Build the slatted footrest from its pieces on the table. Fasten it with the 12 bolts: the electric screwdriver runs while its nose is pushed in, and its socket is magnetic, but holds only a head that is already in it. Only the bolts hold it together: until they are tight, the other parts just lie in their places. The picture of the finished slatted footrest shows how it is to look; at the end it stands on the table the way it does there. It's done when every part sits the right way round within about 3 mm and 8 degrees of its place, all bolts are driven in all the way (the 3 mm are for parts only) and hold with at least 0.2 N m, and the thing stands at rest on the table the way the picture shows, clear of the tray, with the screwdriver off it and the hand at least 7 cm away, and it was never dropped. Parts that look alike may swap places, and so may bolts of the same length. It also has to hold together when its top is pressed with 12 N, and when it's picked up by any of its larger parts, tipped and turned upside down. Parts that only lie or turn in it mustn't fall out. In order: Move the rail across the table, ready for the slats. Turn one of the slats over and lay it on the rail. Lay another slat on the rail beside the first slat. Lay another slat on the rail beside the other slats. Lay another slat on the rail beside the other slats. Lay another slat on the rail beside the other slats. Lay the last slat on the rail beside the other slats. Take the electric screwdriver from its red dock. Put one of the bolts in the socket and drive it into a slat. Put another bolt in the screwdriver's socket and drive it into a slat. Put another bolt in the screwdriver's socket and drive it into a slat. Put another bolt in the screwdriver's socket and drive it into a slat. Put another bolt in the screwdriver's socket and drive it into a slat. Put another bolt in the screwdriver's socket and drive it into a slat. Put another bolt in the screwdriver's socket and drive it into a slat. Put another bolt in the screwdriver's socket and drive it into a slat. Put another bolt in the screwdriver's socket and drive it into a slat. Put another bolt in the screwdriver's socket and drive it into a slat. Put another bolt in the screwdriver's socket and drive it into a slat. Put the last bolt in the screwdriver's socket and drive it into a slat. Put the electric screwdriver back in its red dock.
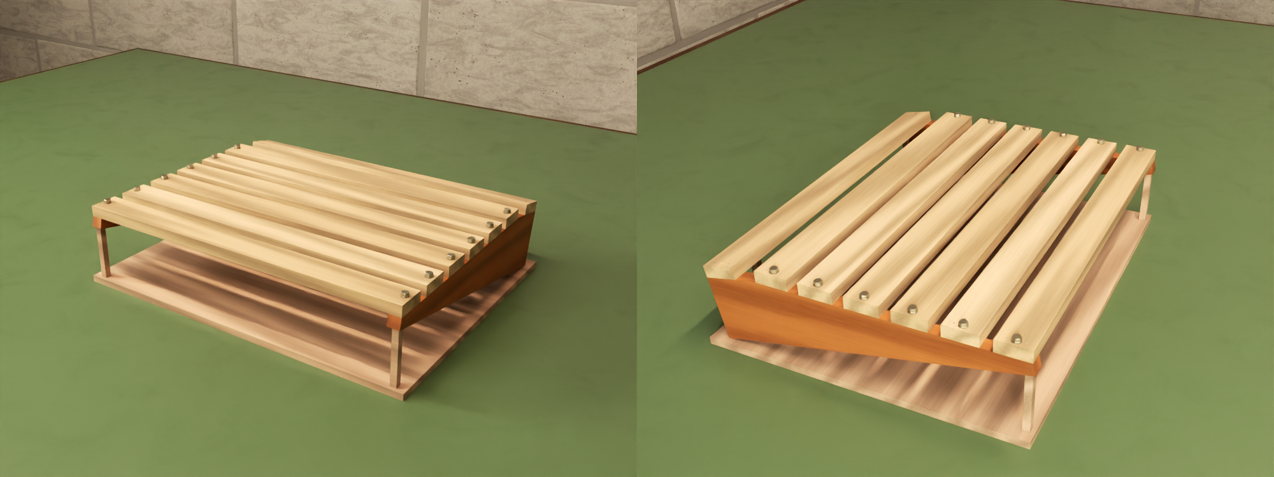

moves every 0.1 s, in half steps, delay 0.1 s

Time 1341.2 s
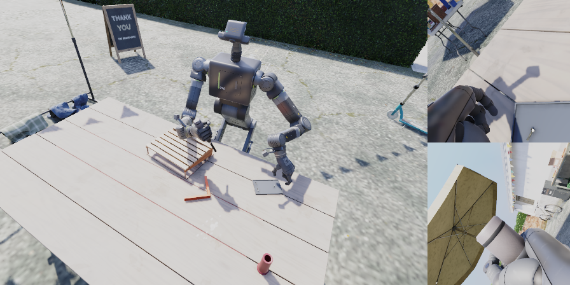C541 R507657465586449504501493400000t536563603i520535571m505534571r491529567l479528566e467709561 L602727442501600500442501581040t515492620i516418615m506456575r490460566l478461560e639692520

Lt501489493i501509498
Lt500490497i501511499
Lt501489499i501510500
Lt501492499i501505500
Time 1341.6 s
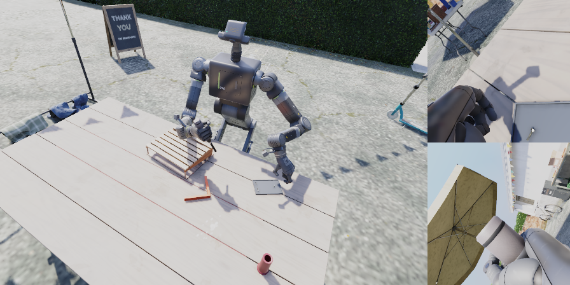C541 R507657465586449504501493400000t536563603i520535571m505534571r491529567l479528566e467709561 L602727442501600500442501581018t516477607i517433608m506456575r490460566l478461560e639692520

Lt501494500i500504500
Lt500495500i500502500
Rl499510481 Lt499504500i500503499m500500499l501500499
Lt500501499i501506498m500500497r500500497l501500498
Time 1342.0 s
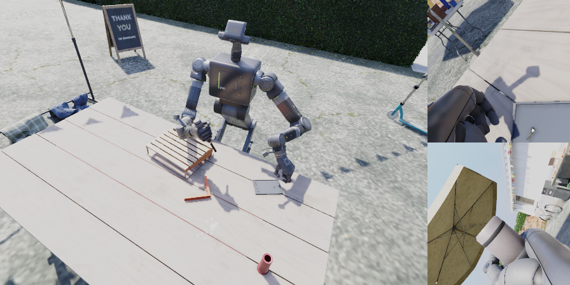C541 R507657465586449504501493400000t536563603i520535571m505534571r491529567l479528566e467709561 L602727442501600500442501581008t517470607i518437608m506456574r490460566l478461560e639692520

Rr498513485 Lt500499498i501507497l501500497
Lt501496498m500500497r500500497
Lt501496499m500500497r500500497l500500498
Lt500499501i499495502m500500502r500500502l500500502
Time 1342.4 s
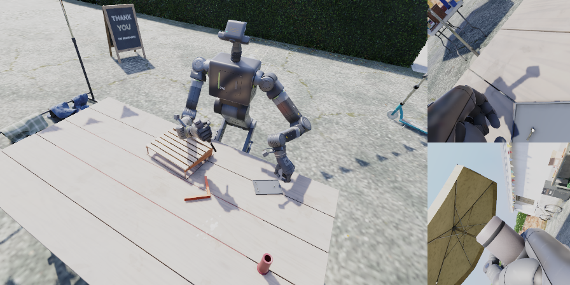C541 R507657465586449504501493400000t536563603i520535571m505534571r491529567l479528566e467709561 L602727442501600500442501581003t517468605i519443605m506457571r490460563l479460557e639692520

Lt500500502m500500502l500500502
Ll500501502
Lm500500502r500500502l500500502
Rm500510488 Lm500500502
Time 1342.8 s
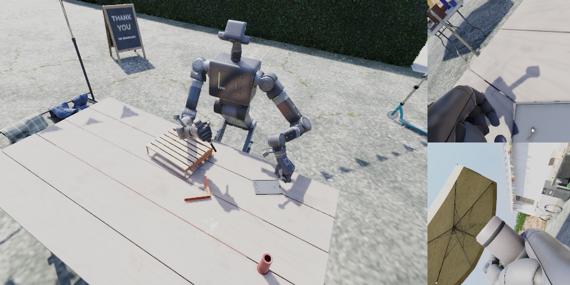C541 R507657465586449504501493400000t536563603i520535571m505534571r491529567l479528566e467709561 L602727442501600500442501581005t518468606i518438607m506457572r490460565l479461559e639692520

Rl500511481 Ll500500501
hold
hold
hold
hold
hold
hold
Rm500509487
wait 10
Rr499513485
hold
hold
hold
L500498502498498500500
L496502501498496500500
L489510501498492500500
L484520500497486497500
